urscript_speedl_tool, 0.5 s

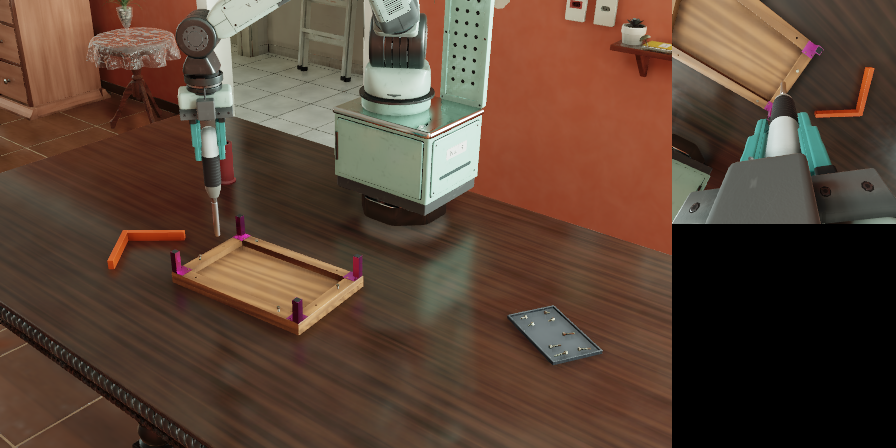R -238 570 1414, 0 100 1, -99 0 -15, 33. Camera 815, 0 46 89, 100 0 0

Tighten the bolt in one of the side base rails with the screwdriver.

speedl(in_tool([0.037, 0.058, 0.043, 0.00, 0.00, 0.00]), a=5)
rq_move(255)
